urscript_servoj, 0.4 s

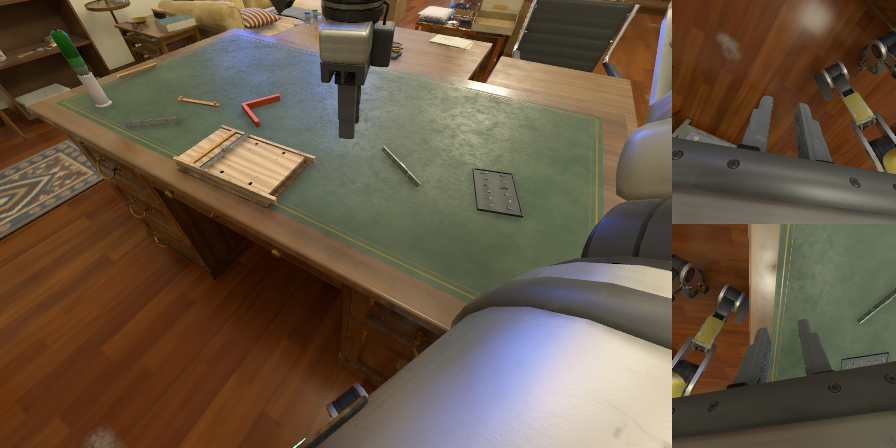R joints 134 56 -121 112 -65 89 4, 389 -255 257, 0 -1 -100, 70 -71 0, 30. L joints 101 60 -80 112 -77 106 10, 388 254 255, 0 0 -100, -71 -71 0, 25. Torso joints 351. Base. Head -34 50. Camera 104 -43 460, 54 -36 -77, -55 -83 0
servoj([2.3467, 0.9729, -2.1113, 1.9491, -1.1431, 1.5544, 0.0746]) # right
rq_move(186) # right
servoj([1.7706, 1.0387, -1.4019, 1.9568, -1.3408, 1.8454, 0.1712]) # left
rq_move(197) # left
set_torso([0.351])
set_base([0.000, 0.000, 0.0000])
set_head([-0.5878, 0.8720])

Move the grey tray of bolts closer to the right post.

servoj([2.3427, 1.0371, -2.1172, 1.9690, -1.1796, 1.5715, -0.0293]) # right
rq_move(80) # right
rq_move(198) # left
set_base([0.000, 0.000, 0.0003])
